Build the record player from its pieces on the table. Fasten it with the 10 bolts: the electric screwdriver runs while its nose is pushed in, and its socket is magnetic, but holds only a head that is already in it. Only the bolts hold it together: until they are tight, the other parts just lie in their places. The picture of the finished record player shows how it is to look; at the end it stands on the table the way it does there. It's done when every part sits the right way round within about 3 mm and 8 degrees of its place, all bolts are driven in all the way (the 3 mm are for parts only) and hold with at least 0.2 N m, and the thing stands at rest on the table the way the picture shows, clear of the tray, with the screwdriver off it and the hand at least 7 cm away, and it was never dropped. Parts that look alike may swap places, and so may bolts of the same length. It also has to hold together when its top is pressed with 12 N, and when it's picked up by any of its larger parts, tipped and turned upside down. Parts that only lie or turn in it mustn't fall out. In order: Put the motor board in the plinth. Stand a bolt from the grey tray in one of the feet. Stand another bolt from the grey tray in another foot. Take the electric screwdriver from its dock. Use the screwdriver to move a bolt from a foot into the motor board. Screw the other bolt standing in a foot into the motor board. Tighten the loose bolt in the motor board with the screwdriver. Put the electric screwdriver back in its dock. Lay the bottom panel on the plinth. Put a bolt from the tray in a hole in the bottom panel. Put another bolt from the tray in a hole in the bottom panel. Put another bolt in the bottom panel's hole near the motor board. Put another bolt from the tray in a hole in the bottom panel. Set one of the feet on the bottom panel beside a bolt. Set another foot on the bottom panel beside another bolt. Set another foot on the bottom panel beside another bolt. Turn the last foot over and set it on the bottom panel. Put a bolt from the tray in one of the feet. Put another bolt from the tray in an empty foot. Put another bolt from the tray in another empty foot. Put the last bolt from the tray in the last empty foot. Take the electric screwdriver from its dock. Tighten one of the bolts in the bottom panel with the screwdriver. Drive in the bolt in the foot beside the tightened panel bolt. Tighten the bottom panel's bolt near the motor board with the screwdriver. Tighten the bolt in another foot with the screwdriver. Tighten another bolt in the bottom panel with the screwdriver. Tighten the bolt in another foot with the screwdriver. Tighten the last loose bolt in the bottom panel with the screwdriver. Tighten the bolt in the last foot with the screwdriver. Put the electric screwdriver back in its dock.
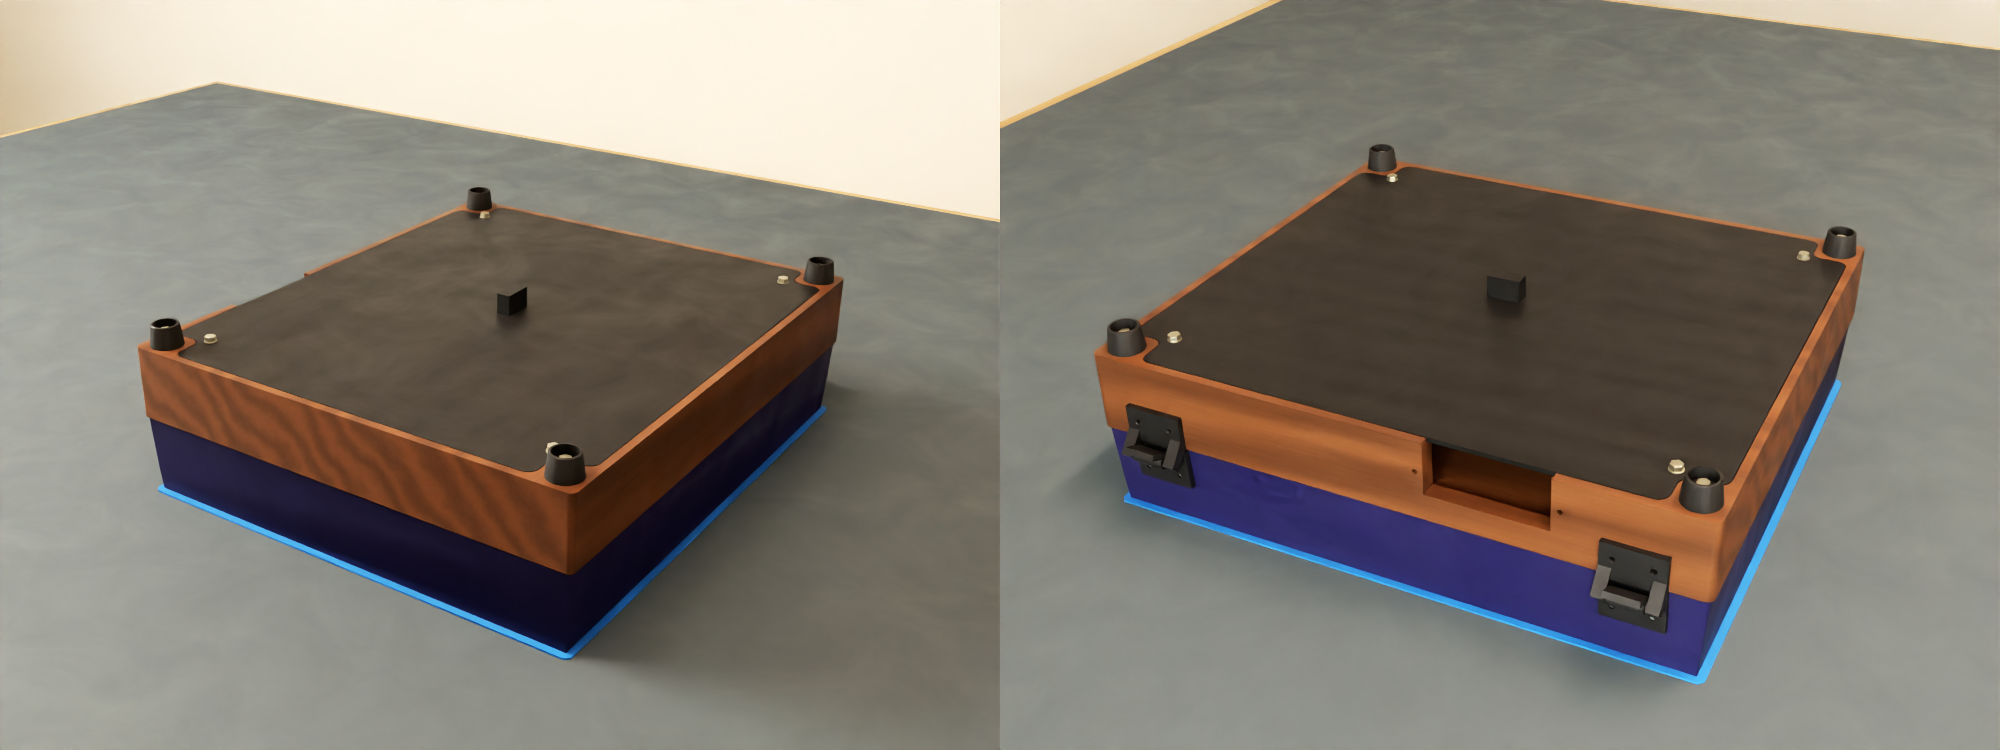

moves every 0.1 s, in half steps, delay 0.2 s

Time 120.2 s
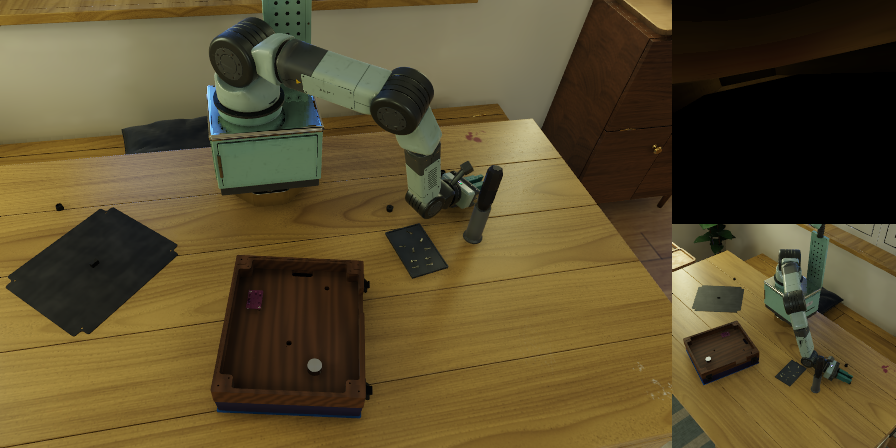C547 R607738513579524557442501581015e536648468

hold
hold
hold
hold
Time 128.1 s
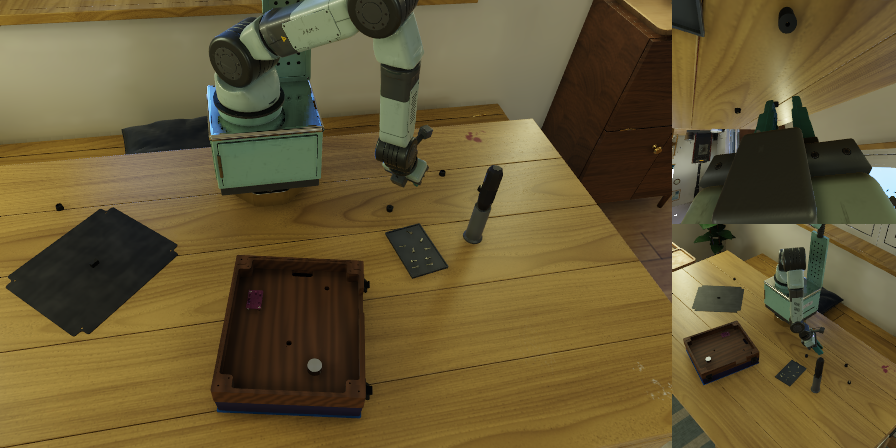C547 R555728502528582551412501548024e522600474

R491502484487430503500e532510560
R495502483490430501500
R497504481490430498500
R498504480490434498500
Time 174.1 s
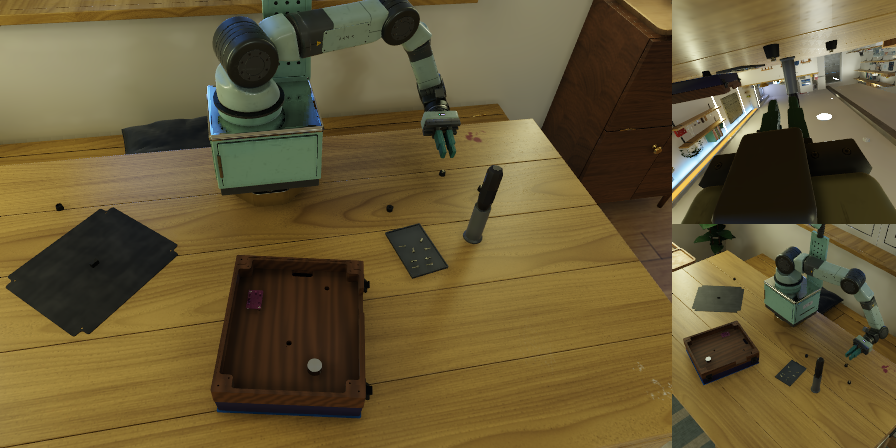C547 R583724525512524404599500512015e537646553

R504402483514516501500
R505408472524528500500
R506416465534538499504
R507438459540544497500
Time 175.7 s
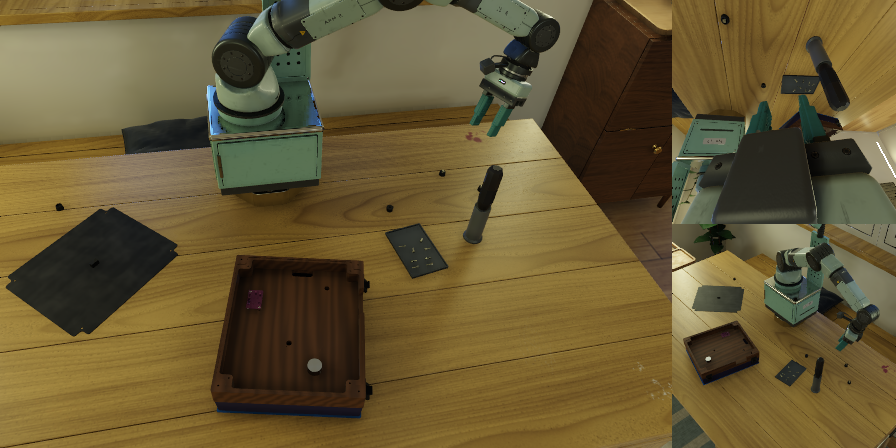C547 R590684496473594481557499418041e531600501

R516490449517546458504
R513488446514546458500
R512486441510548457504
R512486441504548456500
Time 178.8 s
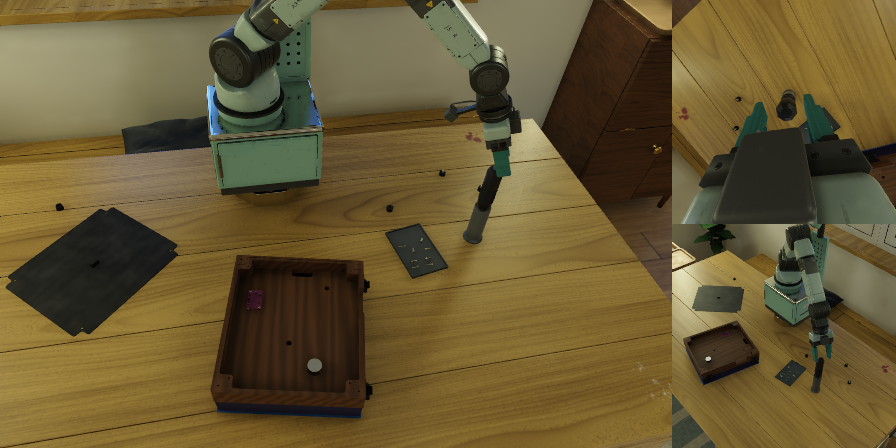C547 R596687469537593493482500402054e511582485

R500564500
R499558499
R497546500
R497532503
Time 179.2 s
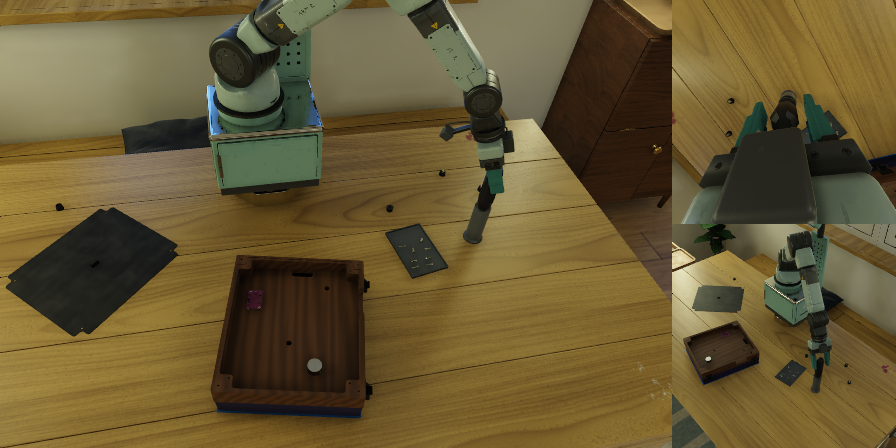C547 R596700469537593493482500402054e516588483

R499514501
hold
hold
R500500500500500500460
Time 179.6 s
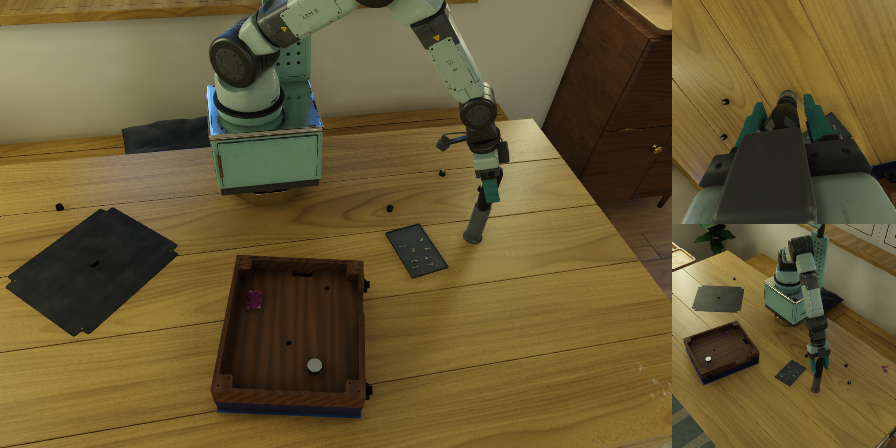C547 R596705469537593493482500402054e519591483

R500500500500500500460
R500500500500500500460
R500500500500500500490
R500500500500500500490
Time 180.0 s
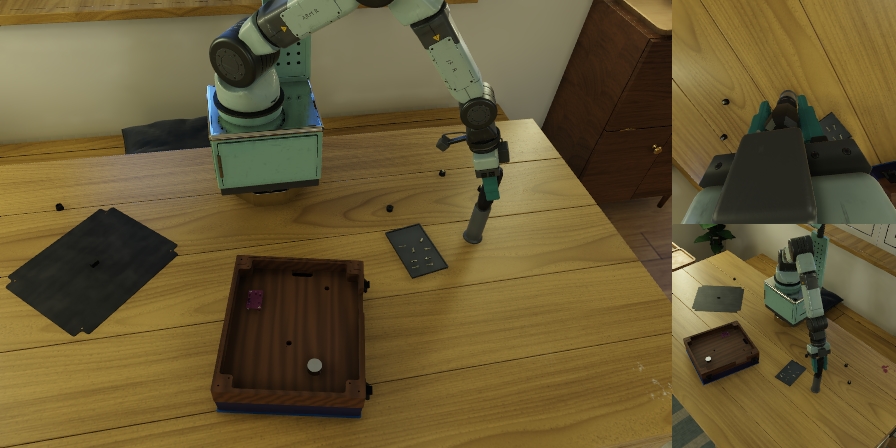C547 R596705469537593493482500402038e519591483

R500500500500500500490
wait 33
R500486500
R499466499
R500438500
R501418501
R504400502
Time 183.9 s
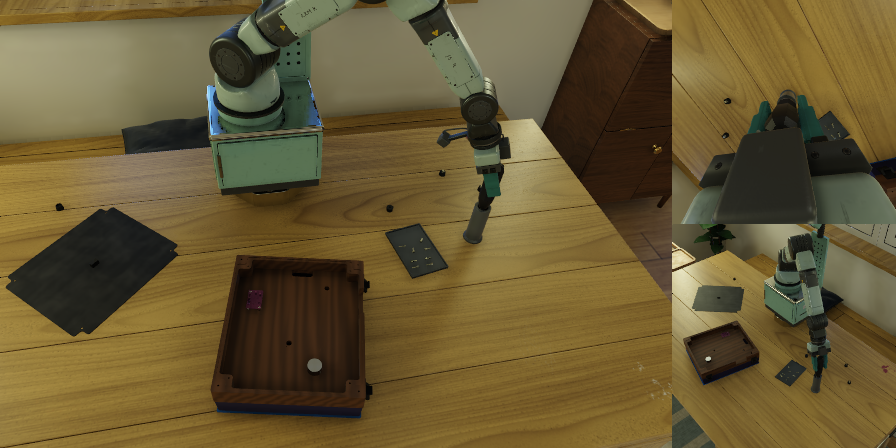C547 R595701469537593493482500402038e518590483

R503398497
R507400507
R513414523500498500500
R523456550500494500500
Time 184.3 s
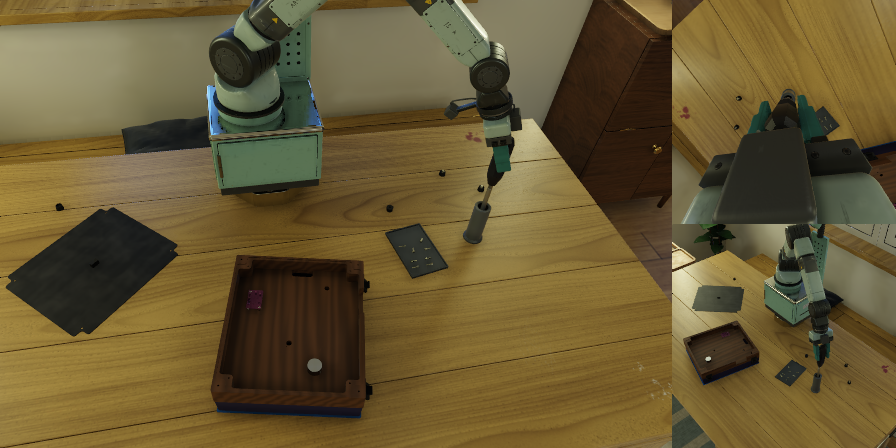C547 R596682469537593493482500402038e510581485

R531506571500490500500
R532544587500488500500
R529552587499488499500
R526552589500490500500
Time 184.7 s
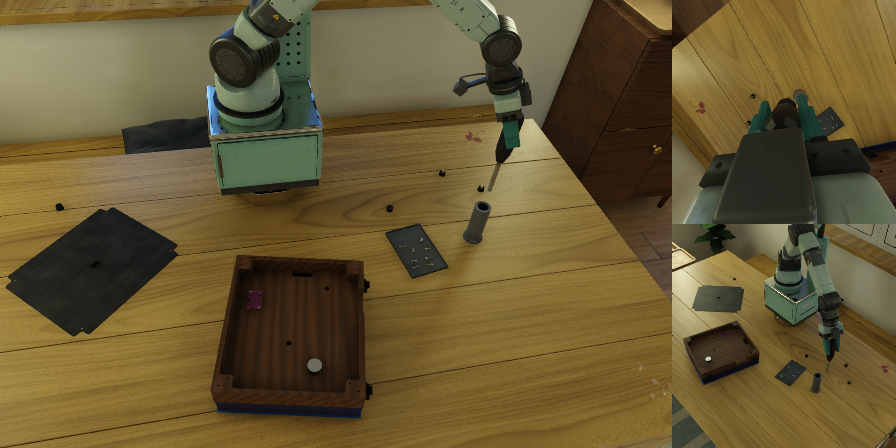C547 R601677480537593495487500401038e509579489

R524548591500490500500
R522544585500490500500
R519544585500490500500
R516538572500490500500
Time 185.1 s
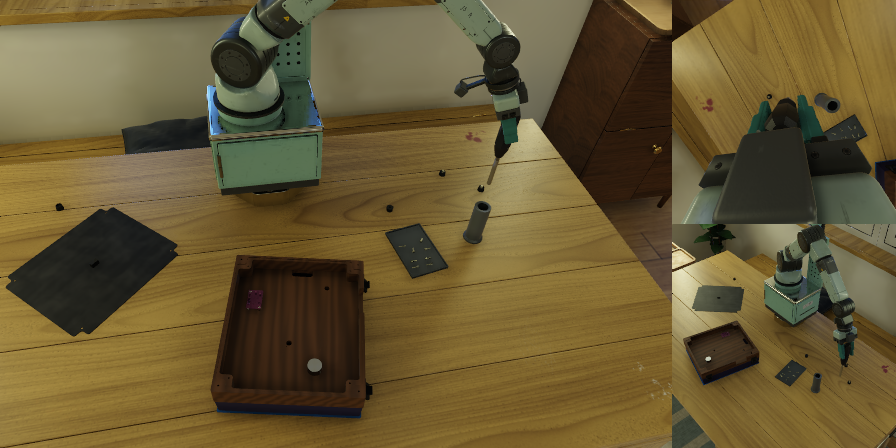C547 R606687498537593498494500400038e517584497

R508530551500492500500
R504526531
R500524516
R498516504
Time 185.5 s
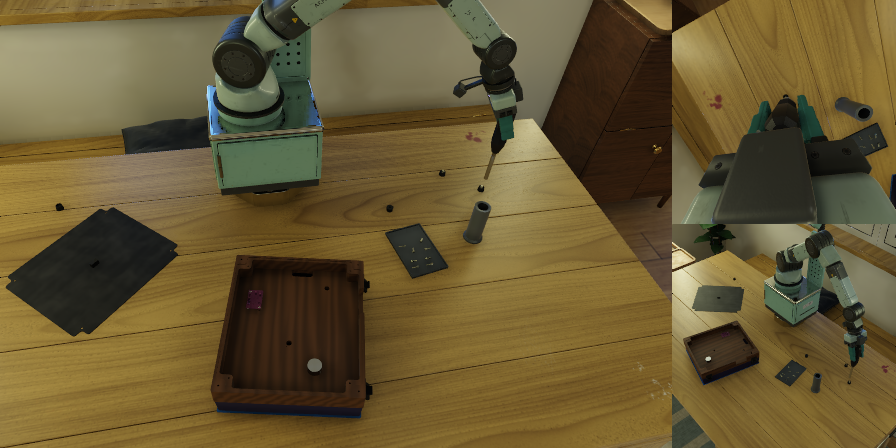C547 R609695511537593500500500400038e524589504

hold
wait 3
R500498500
hold
hold
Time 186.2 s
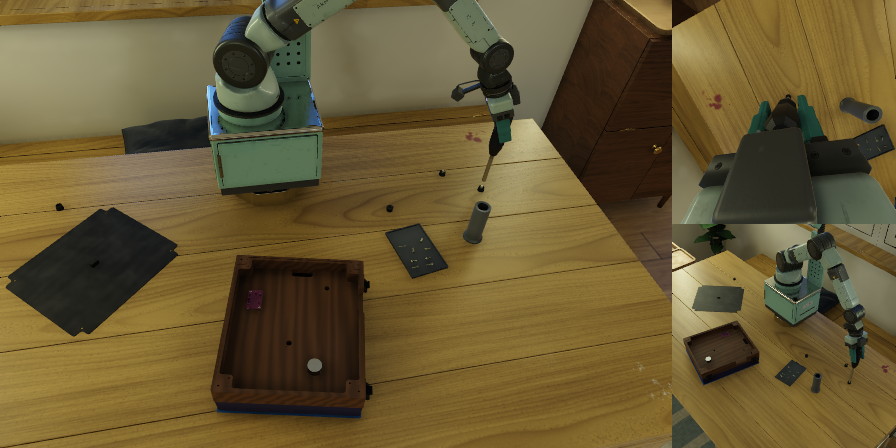C547 R609698512537593500500500400038e525591505

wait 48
R500500500
R500502500
R500506500
R500506500
R500506500
R499506499
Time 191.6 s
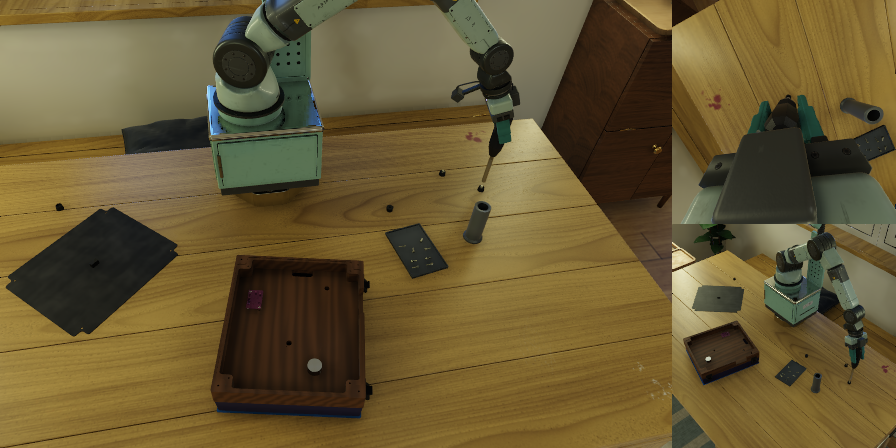C547 R609699512537593500500500400038e526592505

R499508499
R500508500
R500506503
hold
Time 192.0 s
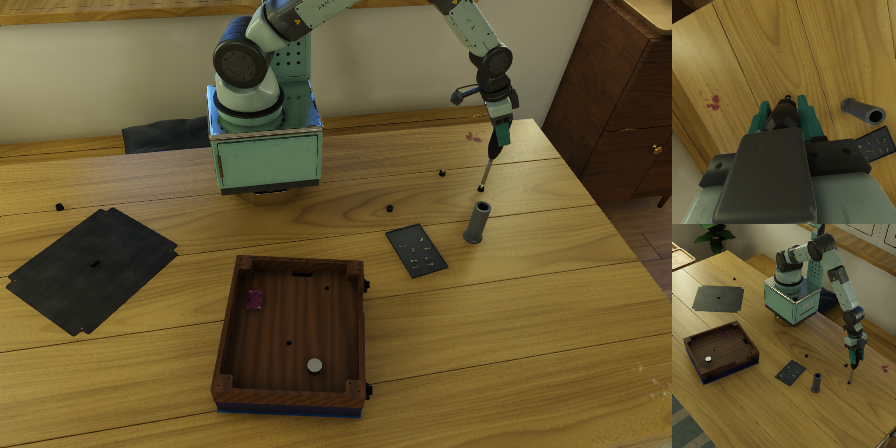C547 R609701512537593500500500400038e526593505

hold
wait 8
R499498499
R500500497
R499502496503500500500
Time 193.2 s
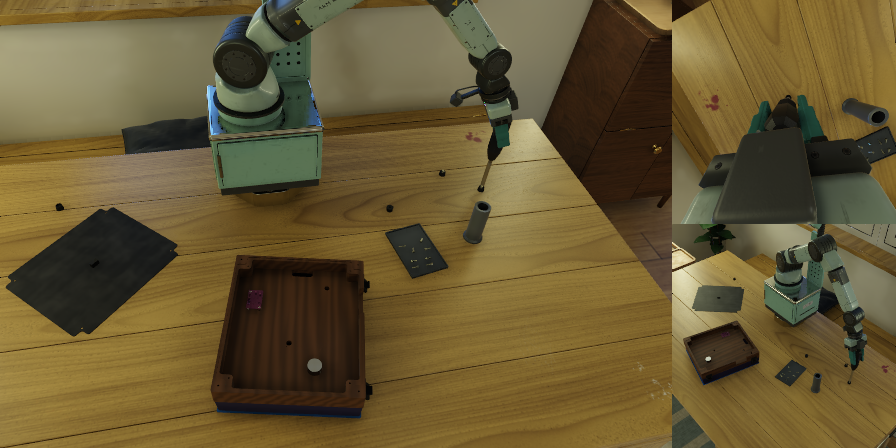C547 R609702513537593500500500400038e527593506

hold
hold
hold
hold
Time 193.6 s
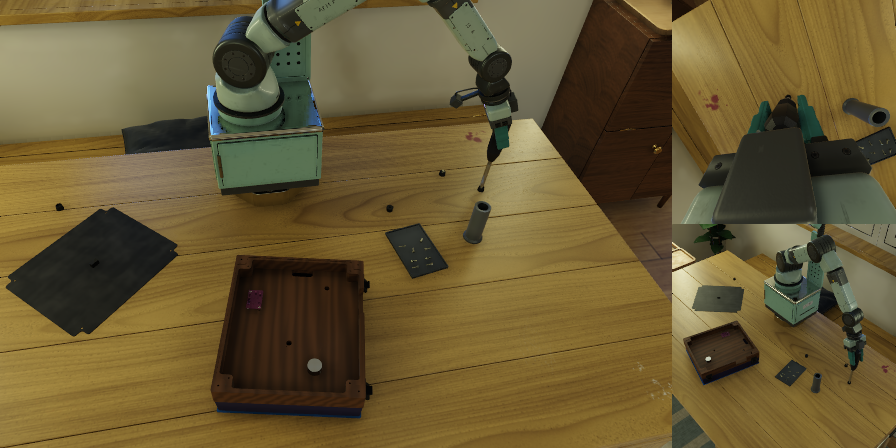C547 R609703512537593501500501400038e527593504

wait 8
R497498500500500497500
hold
hold
hold
hold
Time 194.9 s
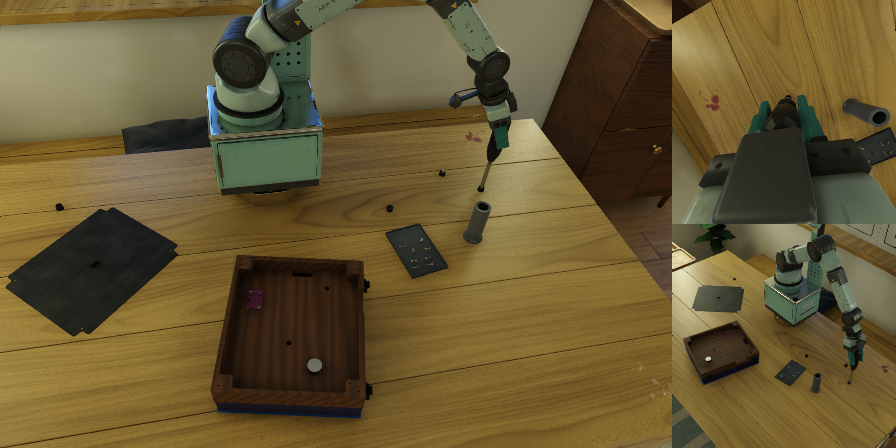C547 R609702512538592501500501400038e527593504

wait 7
R501498501
R501498501500502503500
R501498501
hold
hold
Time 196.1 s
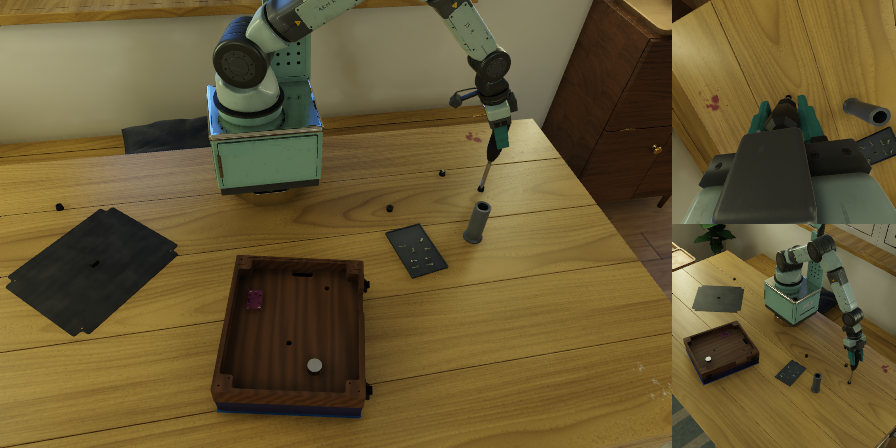C547 R609703512537593501500501400038e527593505

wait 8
R501498499
hold
R501500499
R500500500
R500500500
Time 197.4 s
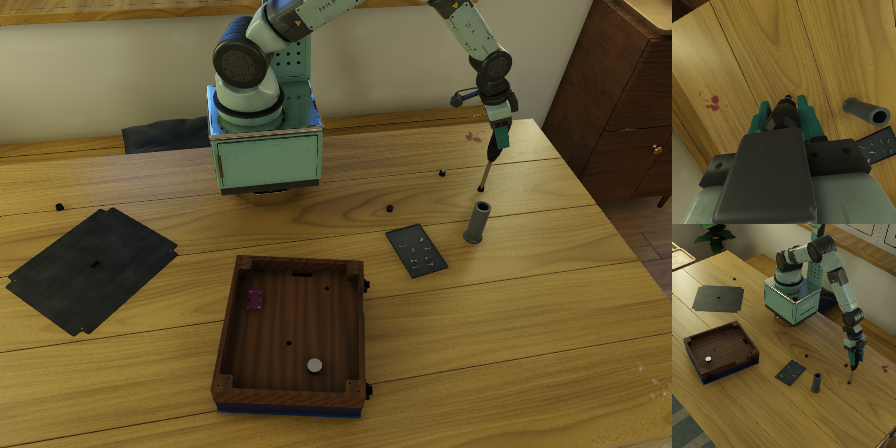C547 R609703512537593501500501400038e527594505

hold
R500500500
hold
R500500500
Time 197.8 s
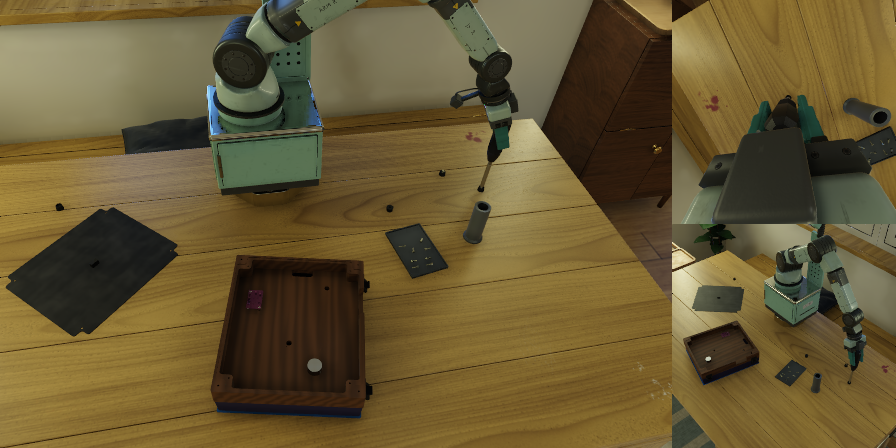C547 R609703512537593501500501400038e527594505

hold
hold
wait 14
R500498500500508500500
R499498499500518500500
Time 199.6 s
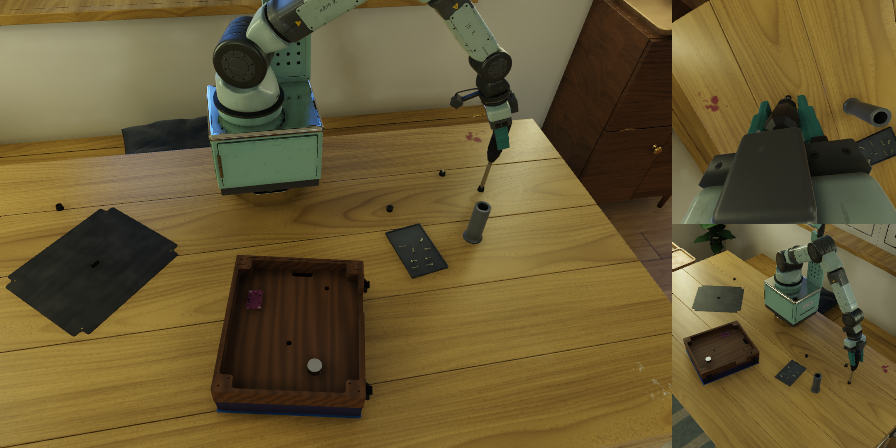C547 R609703512537593501500501400038e527594505

R499498499500522500500
R499498499500522500500
R500498497500524500500
R501498499500524500500
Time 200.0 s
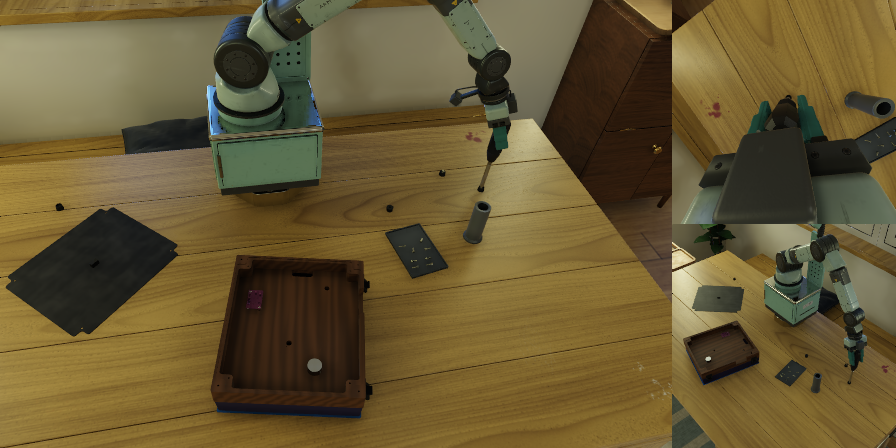C547 R609703512537593497488501401038e527593508

R500498497500522500500
R499500499500522500500
R499500499500522500500
R497500500500522500500
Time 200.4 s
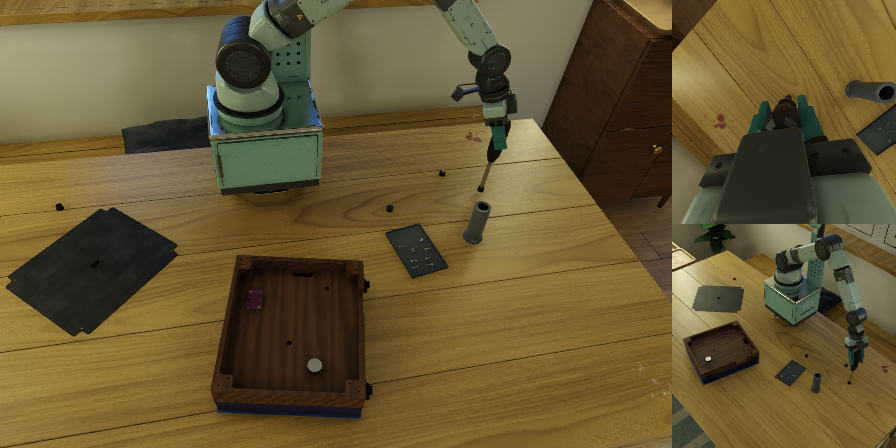C547 R609703511536593491472501404038e528594515

R499500499500522500500
R499500499500522500500
R499500499499516501500
hold
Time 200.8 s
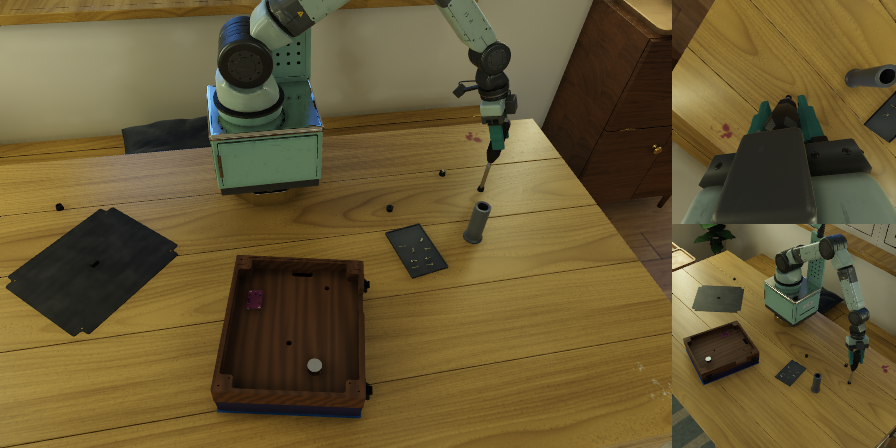C547 R609704511534593485457501410038e528595520

hold
hold
hold
hold
hold
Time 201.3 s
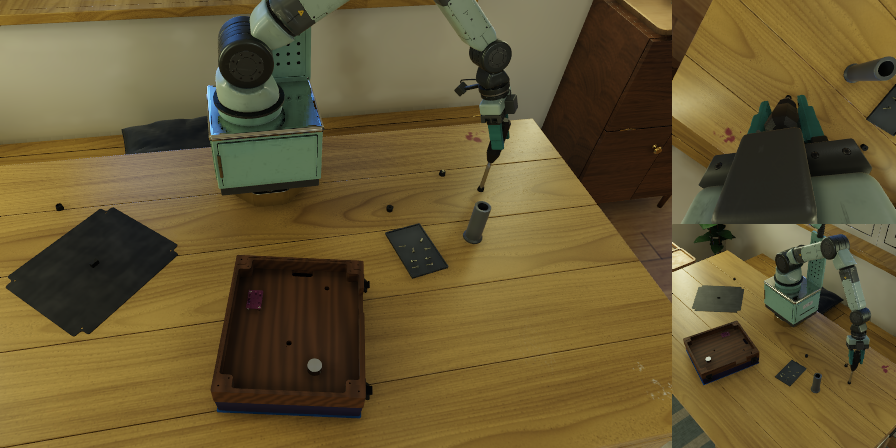C547 R609704511533593484453501412038e528595523

R500500500500500500500
hold
hold
hold
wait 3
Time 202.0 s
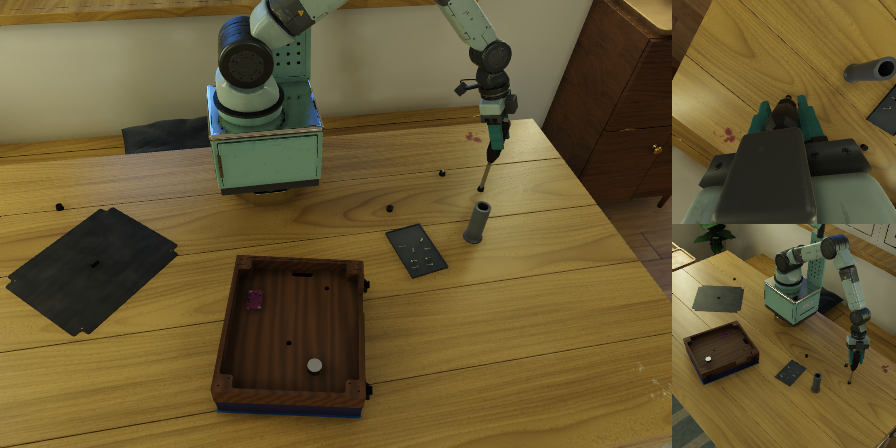C547 R609704511533593484453501412038e528595522

hold
hold
hold
hold
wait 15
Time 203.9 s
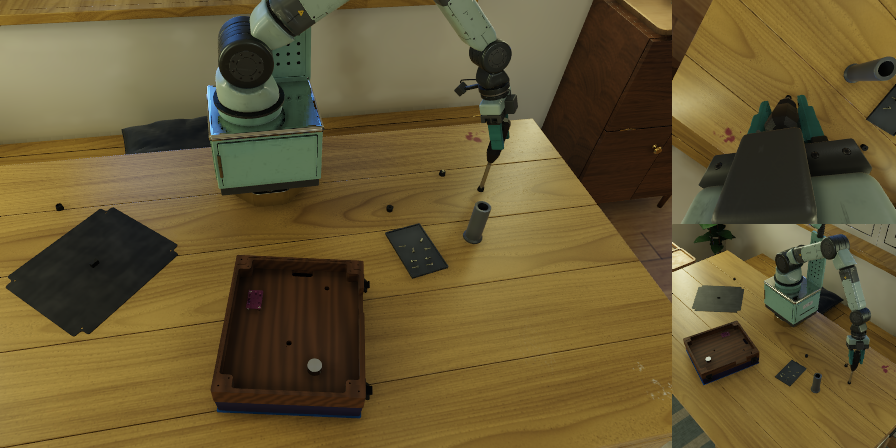C547 R609704511533593484453501412038e528595523

hold
hold
hold
hold
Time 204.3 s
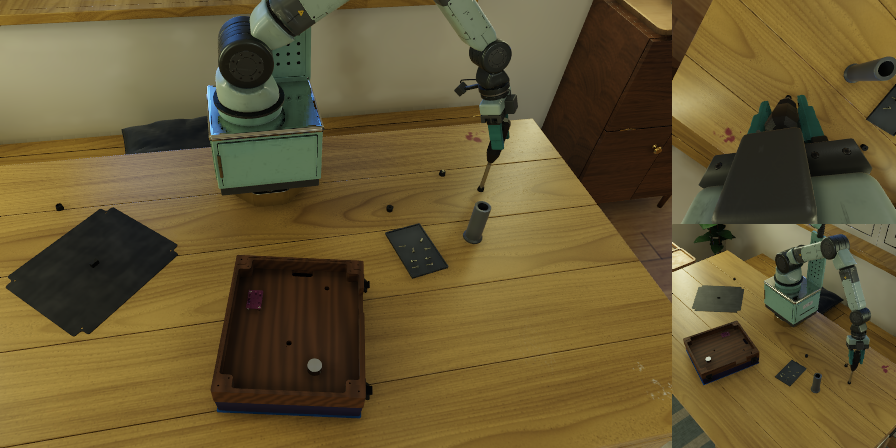C547 R609704511533593484453501412038e528595523

hold
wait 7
R500488500
R501468501
R503440503
